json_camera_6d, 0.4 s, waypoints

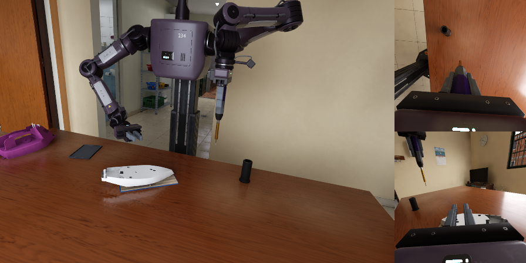R -250 28 918, 62 30 -72, -78 14 -61, 15. L 83 -102 794, -8 94 32, -28 29 -92, 29. Base. Camera 493, 8 -94 -32
{"right": {"position": [-0.250, 0.028, 0.918], "rotation": [0.086, -0.943, -0.320, -0.778, 0.137, -0.613], "gripper": 0.015}, "left": {"position": [0.083, -0.102, 0.794], "rotation": [0.958, 0.163, -0.237, -0.275, 0.286, -0.918], "gripper": 0.029}, "base": [0.000, 0.000, 0.000]}

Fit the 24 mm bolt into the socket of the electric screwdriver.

{"right": {"position": [-0.248, 0.028, 0.917], "rotation": [0.087, -0.943, -0.320, -0.778, 0.136, -0.613], "gripper": 0.015}, "left": {"position": [0.085, -0.102, 0.793], "rotation": [0.958, 0.163, -0.237, -0.275, 0.286, -0.918], "gripper": 0.000}, "base": [0.000, -0.001, 0.000]}
